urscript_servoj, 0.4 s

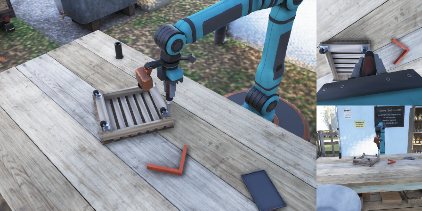R joints 15 1 99 0 80 0, 644 -158 201, -1 0 -100, 27 96 0, 30. Base. Camera 1260 389 889, -52 -52 -68, -69 72 -1
servoj([0.2645, 0.0157, 1.7230, -0.0013, 1.4047, 0.0080])
rq_move(186)
set_base([0.000, 0.000, 0.0000])

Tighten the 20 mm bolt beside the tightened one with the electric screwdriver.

servoj([0.2660, 0.0156, 1.7310, 0.0039, 1.3941, 0.0060])
rq_move(255)
set_base([0.000, 0.000, -0.0002])
